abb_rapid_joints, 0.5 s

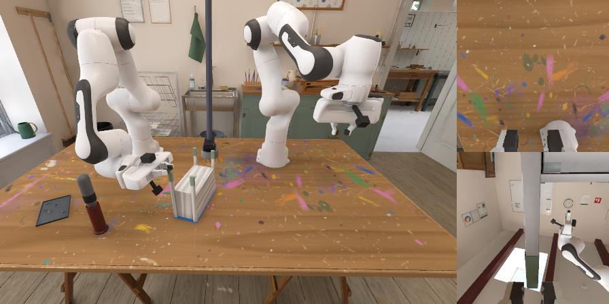R joints -3 18 13 146 115 87 14, 495 -97 209, 28 95 13, -96 28 1, 16. L joints -44 -30 23 146 13 62 -30, 430 491 330, 1 0 -100, 0 -100 0, 27. Camera 1107 108 591, -89 0 -45, -1 100 1
T_ROB_R: MoveAbsJ [-3.0,17.6,12.5,146.3,115.1,87.0,13.7], vmax, fine, tool0;
T_ROB_R: g_MoveTo 16.4;
T_ROB_L: MoveAbsJ [-44.4,-29.7,23.1,146.3,13.2,61.8,-30.4], vmax, fine, tool0;
T_ROB_L: g_MoveTo 27.3;

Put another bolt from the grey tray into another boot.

T_ROB_R: MoveAbsJ [-3.4,15.6,12.4,147.3,114.8,87.1,14.8], vmax, fine, tool0;
T_ROB_R: g_MoveTo 12.1;
